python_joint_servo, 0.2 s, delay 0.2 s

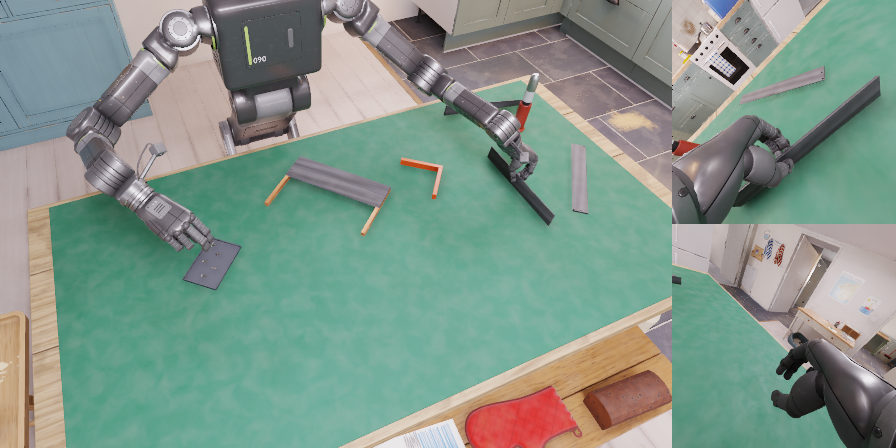R joints 42 56 -22 89 90 -62 -18, 548 -322 1003, 15 33 -93, 82 48 31, 24, tips 15 28 124, 23 66 125, 6 66 125, -10 40 66, -21 39 59. L joints 32 43 -12 64 10 -84 74, 482 603 793, -1 -4 -100, -12 -99 4, 1, tips 15 -40 123, 23 -56 125, 5 -54 124, -10 -40 59, -21 -40 53. Torso joints 306. Base. Camera 1256 -305 1826, -60 25 -76, 38 93 1
right.servo_j([0.725, 0.975, -0.378, 1.554, 1.571, -1.076, -0.315])
right.gripper.move(0.024)
right.move_thumb(0.015, 0.028, 0.124)
right.move_index(0.023, 0.066, 0.125)
right.move_middle(0.006, 0.066, 0.125)
right.move_ring(-0.010, 0.040, 0.066)
right.move_little(-0.021, 0.039, 0.059)
left.servo_j([0.565, 0.758, -0.205, 1.121, 0.175, -1.468, 1.299])
left.gripper.move(0.001)
left.move_thumb(0.015, -0.040, 0.123)
left.move_index(0.023, -0.056, 0.125)
left.move_middle(0.005, -0.054, 0.124)
left.move_ring(-0.010, -0.040, 0.059)
left.move_little(-0.021, -0.040, 0.053)
torso.move(0.306)
base.move(0.000, 0.000, 0.000)

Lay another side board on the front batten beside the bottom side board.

right.gripper.move(0.023)
right.move_middle(0.006, 0.066, 0.126)
left.servo_j([0.579, 0.766, -0.201, 1.135, 0.179, -1.492, 1.286])
left.gripper.move(0.000)
left.move_thumb(0.016, -0.053, 0.118)
left.move_index(0.022, -0.048, 0.121)
left.move_middle(0.005, -0.048, 0.121)
left.move_ring(-0.010, -0.041, 0.057)
left.move_little(-0.021, -0.041, 0.052)
